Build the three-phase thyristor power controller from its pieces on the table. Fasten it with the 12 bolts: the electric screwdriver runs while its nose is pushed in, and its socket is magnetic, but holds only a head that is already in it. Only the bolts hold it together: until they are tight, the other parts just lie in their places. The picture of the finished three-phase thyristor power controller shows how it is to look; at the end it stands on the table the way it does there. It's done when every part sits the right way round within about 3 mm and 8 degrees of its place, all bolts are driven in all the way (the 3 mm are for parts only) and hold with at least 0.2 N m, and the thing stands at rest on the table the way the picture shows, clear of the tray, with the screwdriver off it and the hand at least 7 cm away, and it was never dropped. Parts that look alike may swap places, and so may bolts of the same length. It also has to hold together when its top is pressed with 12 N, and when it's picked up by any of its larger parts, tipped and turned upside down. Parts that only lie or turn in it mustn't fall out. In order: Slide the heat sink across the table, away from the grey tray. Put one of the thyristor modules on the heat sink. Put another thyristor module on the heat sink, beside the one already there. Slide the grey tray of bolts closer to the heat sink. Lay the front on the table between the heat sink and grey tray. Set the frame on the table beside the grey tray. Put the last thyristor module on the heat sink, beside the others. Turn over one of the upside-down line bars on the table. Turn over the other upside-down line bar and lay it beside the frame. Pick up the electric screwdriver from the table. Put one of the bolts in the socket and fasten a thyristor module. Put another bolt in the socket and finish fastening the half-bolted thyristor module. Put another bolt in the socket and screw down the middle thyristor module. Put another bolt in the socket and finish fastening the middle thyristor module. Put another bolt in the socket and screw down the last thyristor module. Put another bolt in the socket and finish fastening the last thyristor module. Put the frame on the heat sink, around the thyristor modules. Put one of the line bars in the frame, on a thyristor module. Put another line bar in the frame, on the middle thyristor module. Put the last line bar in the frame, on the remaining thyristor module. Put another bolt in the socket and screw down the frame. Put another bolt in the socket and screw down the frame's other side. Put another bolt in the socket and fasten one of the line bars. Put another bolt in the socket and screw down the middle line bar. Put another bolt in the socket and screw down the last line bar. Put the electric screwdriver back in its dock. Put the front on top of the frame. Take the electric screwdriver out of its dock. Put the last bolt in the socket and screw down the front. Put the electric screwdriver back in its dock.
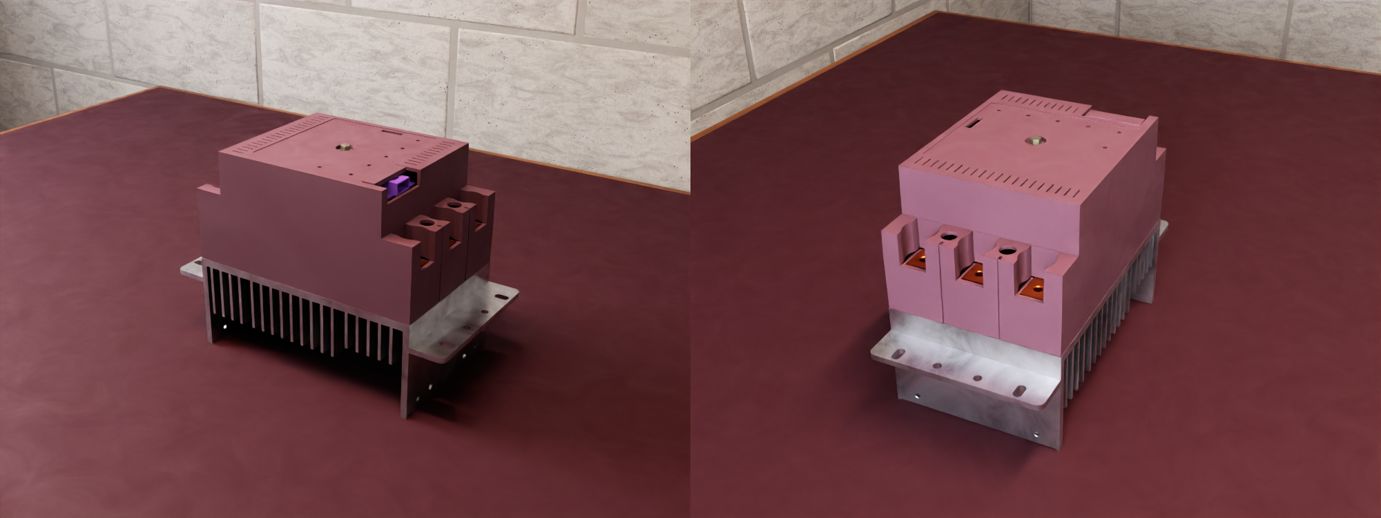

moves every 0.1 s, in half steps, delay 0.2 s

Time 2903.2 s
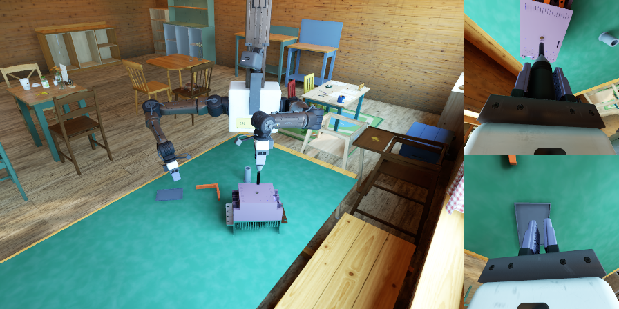C532 R424731552525594479533471410012e380662632 L529663494498600500497500600037e593634544

hold
hold
hold
hold
hold
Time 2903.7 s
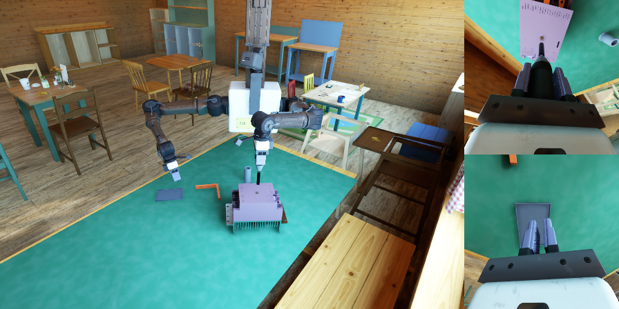C532 R424731552525594479533471410012e380662632 L529663495499600500497500600037e593634544

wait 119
L500498513
L496498536
L494500560
L494506583501498498500e540494505
L493510596
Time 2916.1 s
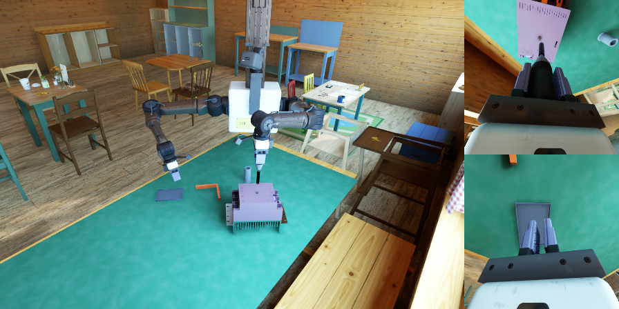C532 R424731552525594479533471410012e380662632 L529663498499600500497500600037e595634544

L492512600
L491518599
L491524599e522502502
L491530599501498498500
L492530597
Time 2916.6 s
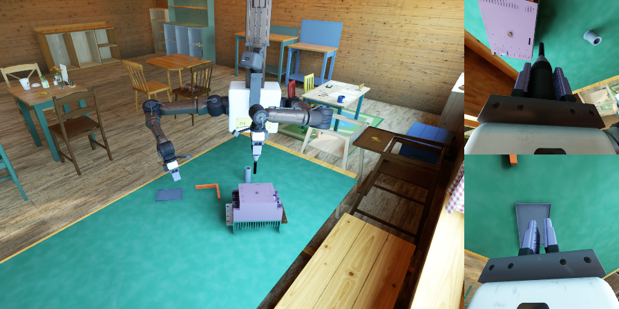C532 R424731552525594479533471410012e380662632 L527666522499600500496500600037e604634545

L492532597
L492532597e498502499
L492534595501498498500
L490536596
L490540596
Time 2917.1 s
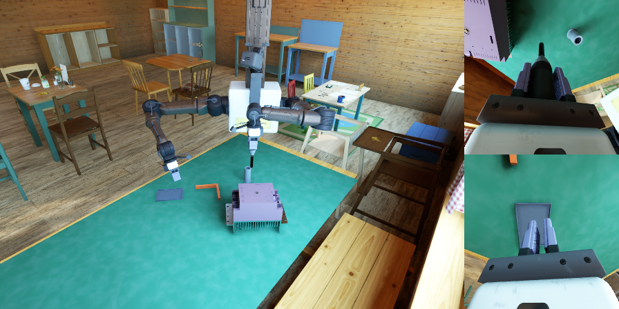C532 R424731552525594479533471410012e380662632 L525675547500600500495500600037e606635545

L492544595502498501500
L493546590
L495546587
L497548573501500498500e458512494
L497550547
